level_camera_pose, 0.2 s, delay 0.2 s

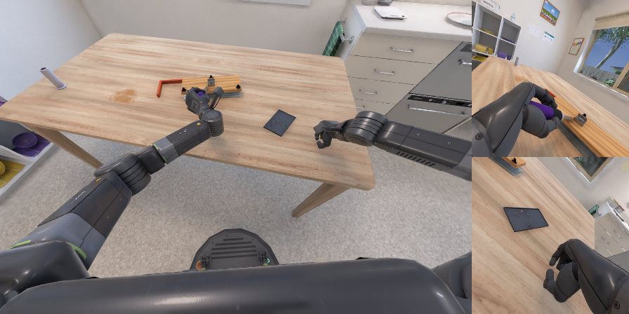R 324 500 384, -1 100 0, 7 0 100, 1, tips 17 36 106, 18 59 108, 7 44 74, -10 40 66, -21 39 60. L -148 439 602, 10 39 91, 93 30 -23, 19, tips 16 -29 123, 25 -59 125, 7 -67 125, -11 -44 56, -22 -42 51. Base. Head -3 53. Camera 557, 0 85 53, 100 0 0
R581625346499600500507500600001t500500500i500500500m500500500r500500500l500500500 L463610400510539591593530477019t500500500i500500500m500500500r500500500l500500500 B500500500 E500500

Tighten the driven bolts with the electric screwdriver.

L463606401511544589590533472004t491482493i499504499m498518492r501500499l501501501
